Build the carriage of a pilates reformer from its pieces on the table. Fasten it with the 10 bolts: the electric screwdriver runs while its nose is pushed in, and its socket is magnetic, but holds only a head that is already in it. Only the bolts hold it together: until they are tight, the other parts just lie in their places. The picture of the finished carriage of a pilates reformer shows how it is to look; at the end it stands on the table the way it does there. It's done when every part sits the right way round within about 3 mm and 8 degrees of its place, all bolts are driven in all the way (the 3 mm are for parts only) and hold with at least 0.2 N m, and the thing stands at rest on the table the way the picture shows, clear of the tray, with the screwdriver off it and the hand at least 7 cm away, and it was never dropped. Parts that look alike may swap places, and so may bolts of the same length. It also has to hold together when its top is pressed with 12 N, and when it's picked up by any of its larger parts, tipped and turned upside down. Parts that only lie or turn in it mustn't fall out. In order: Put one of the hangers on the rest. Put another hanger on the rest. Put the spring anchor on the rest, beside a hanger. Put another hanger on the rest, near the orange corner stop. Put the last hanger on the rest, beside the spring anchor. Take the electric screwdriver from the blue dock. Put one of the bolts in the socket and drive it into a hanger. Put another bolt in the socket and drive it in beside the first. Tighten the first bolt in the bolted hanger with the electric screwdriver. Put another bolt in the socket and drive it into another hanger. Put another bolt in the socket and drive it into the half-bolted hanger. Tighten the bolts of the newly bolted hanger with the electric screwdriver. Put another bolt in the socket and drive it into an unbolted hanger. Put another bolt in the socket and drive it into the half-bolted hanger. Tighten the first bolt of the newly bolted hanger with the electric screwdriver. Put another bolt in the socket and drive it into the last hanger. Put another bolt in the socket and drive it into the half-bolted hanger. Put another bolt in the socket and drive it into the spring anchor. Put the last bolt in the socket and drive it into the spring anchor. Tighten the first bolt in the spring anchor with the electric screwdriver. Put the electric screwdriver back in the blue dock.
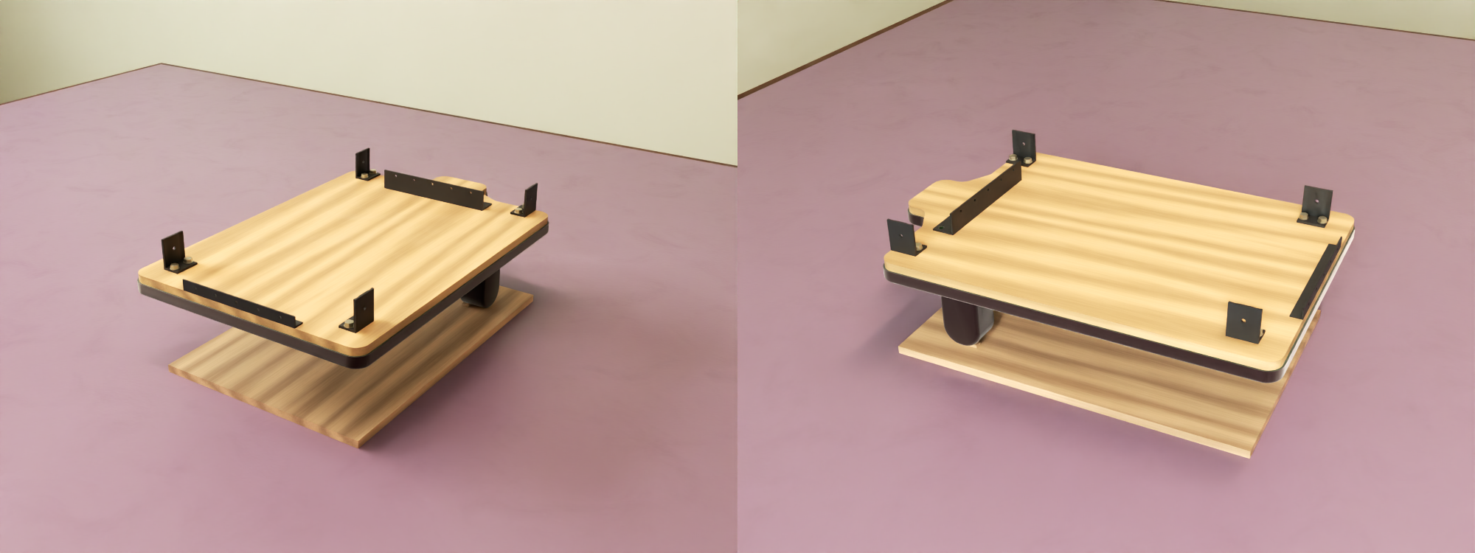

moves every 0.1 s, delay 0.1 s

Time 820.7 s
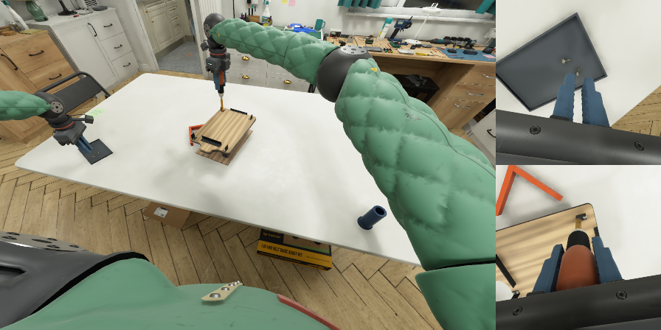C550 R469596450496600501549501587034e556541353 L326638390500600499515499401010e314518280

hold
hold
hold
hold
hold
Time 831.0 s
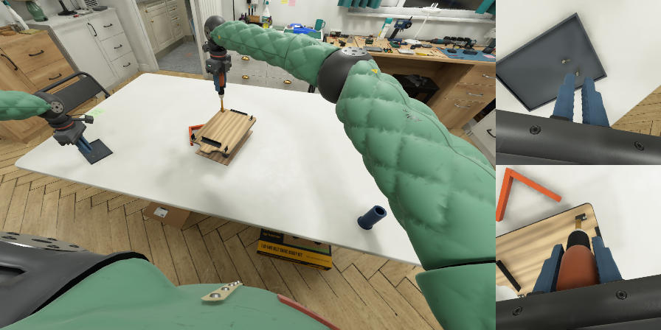C550 R469597450496600501556501583034e557542353 L326638390500600499515499401010e314518280

hold
R501498499
R501496499
R501494498501499500500
R501494498
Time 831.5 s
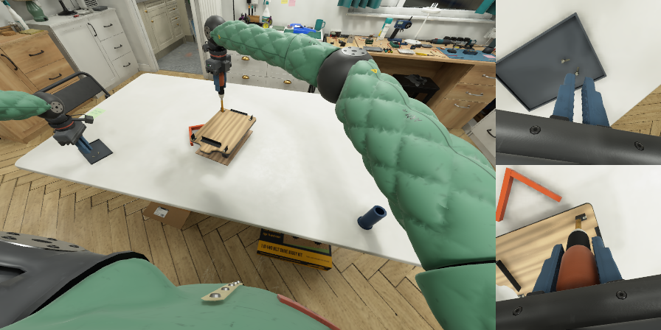C550 R469597450496600501555501583034e556542353 L326638390500600499515499401010e314518280

R501494498501499500500
R500494499
R500494498
R501495498
R502495498
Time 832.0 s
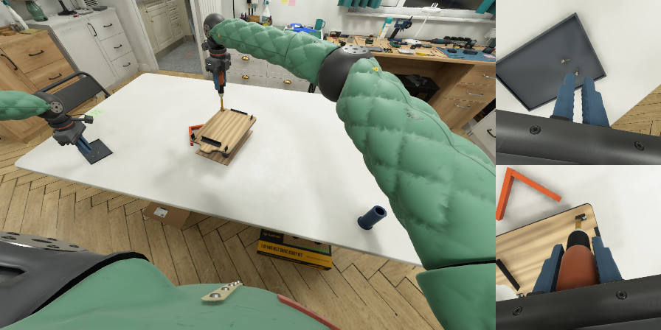C550 R469596450496600502554500584034e557540353 L326637390500600499515499401010e314518280

hold
hold
hold
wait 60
R501497500
R503496502
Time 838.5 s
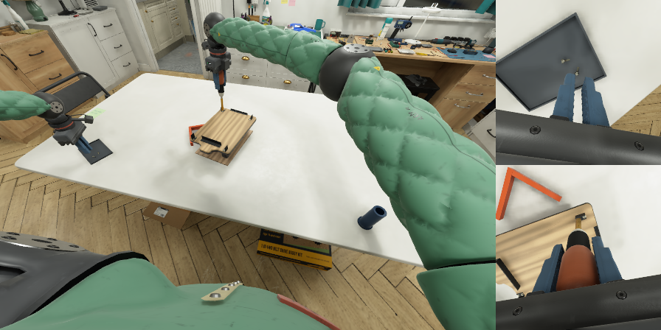C550 R469595450496600502554500584034e557540353 L326638390500600499515499401010e314518280

R504496504500501500500
R505497505
R504498505500501500500
R502499502
R501500499
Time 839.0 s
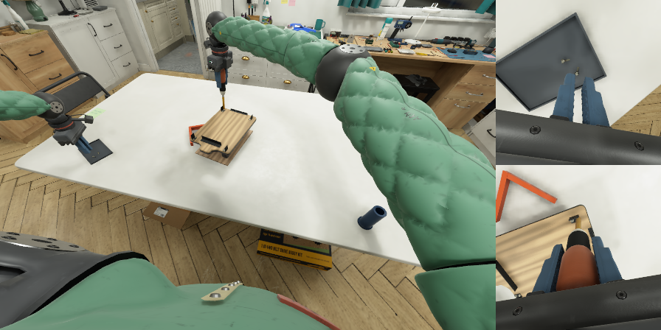C550 R471595453496600502556501583034e555540353 L326638390500600499515499401010e314518280

R501500498500501500500
R501500498
R501500497
R501499498501501500500
R501499499
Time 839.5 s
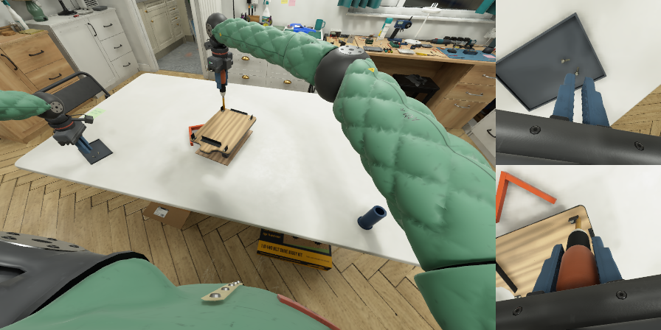C550 R471596453496600502556500583034e555541353 L326638390500600499515499401010e314518280

R500499500500501500500
R500499499
R500499497
R501500497501501501500
R502503498
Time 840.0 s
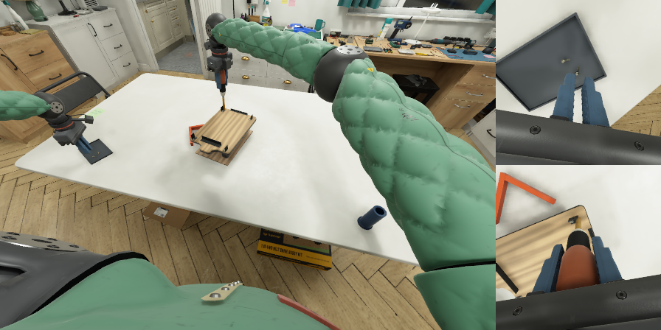C550 R471596453497600502558500582034e554541353 L326638390500600499515499401010e314518280

R502509498500501501500
R501511498
R500503498500501500500
R499498499
R500496499
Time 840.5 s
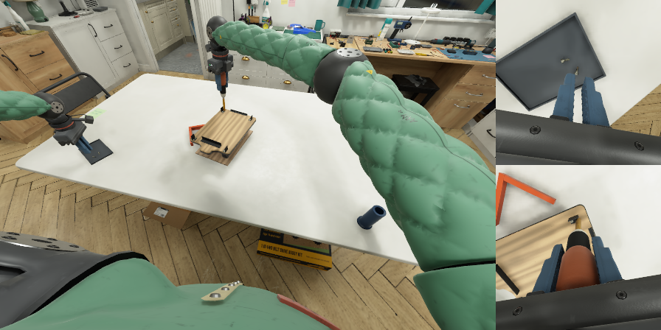C550 R471597453497600501559501581034e554542353 L326638390500600499515500401010e314518281

R501496498501501501500
hold
R502497498500501500500
R501497499500501500500
hold
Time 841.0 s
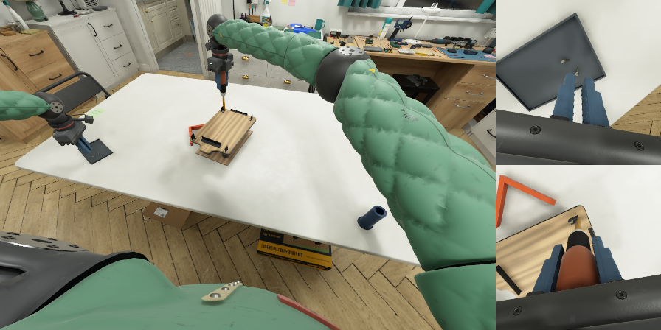C550 R471597453496600502560501580034e555541353 L326637390500600499515500401010e314518280

hold
R500498498500501500500
hold
R501499498
hold
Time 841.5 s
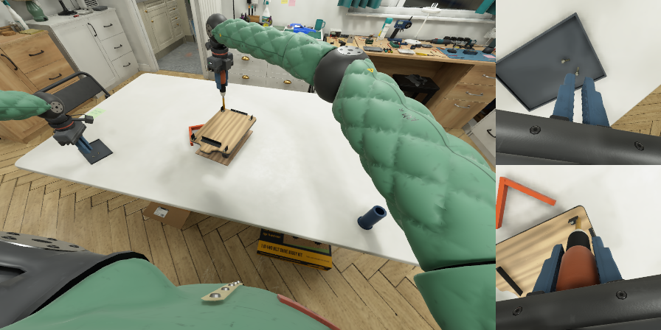C550 R471596453497600501561501579034e554541353 L326638390500600499515499401010e314518280

hold
R501499498
hold
hold
hold
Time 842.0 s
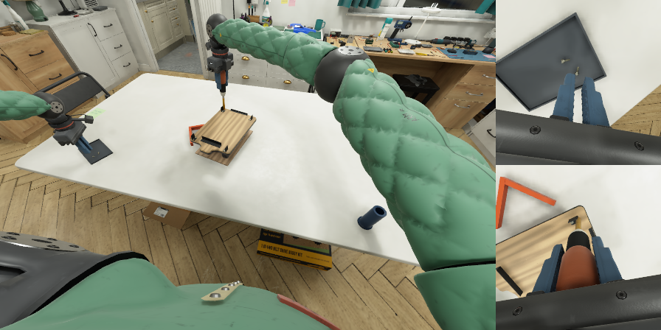C550 R471596453496600502561501579034e554541353 L326638390500600499515499401010e314518280

hold
hold
hold
hold
hold
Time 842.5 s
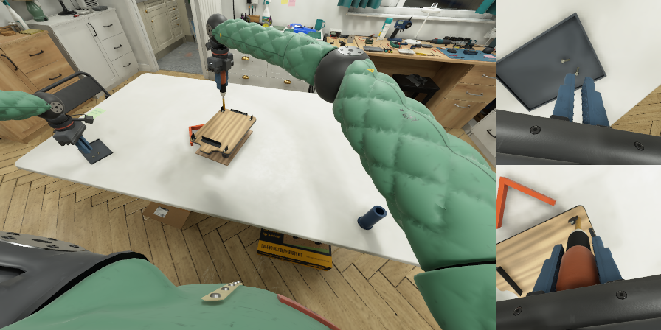C550 R471596453496600501561501579034e554541353 L326638390500600499515499401010e314518280

hold
R501497498
R500494498
R500494498501501500500
R500496498
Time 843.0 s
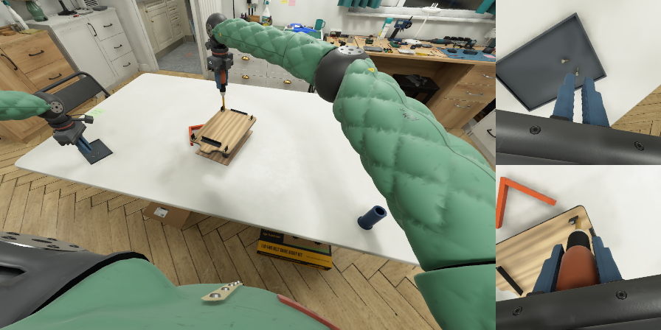C550 R471596453496600502561501579034e554541353 L326638390500600499515499401010e314518280

R501499499500501500500
R501499500
R501499499500501500500
R500498496
R501497496
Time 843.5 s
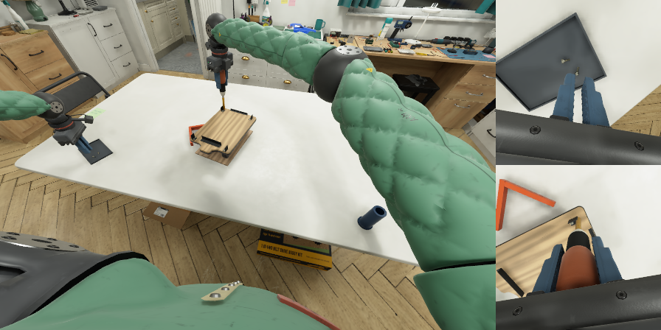C550 R470596453497600502563501578034e554541353 L326638390500600499515499401010e314518280

R503497498500501501500
hold
R501499499500501500500
R500503498
R500509498
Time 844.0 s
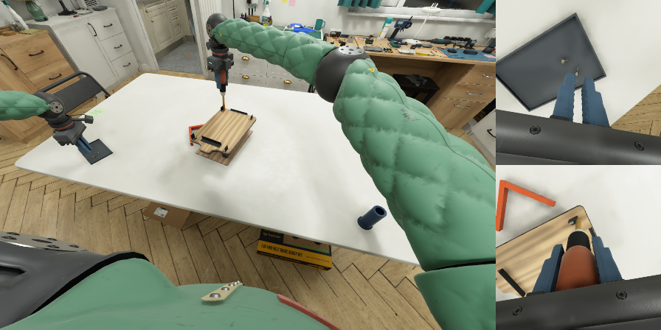C550 R471596453496600502564501577034e554541353 L326637390500600499515499401010e314518280

R500507498500501500500
R500499498
R499496498500501501500
R499496499
R500496498501501501500
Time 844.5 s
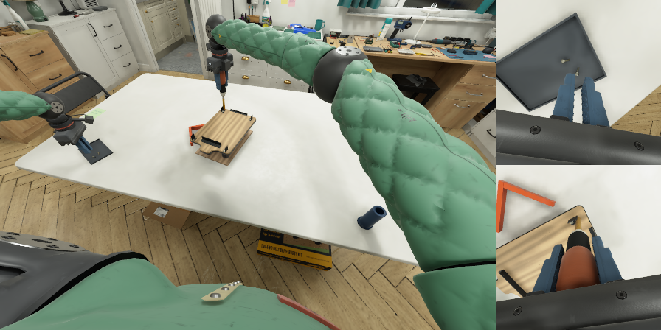C550 R470597453497600502565501576034e553541353 L326638390500600499515499401010e314518280

hold
hold
R501497498500501501500
hold
hold
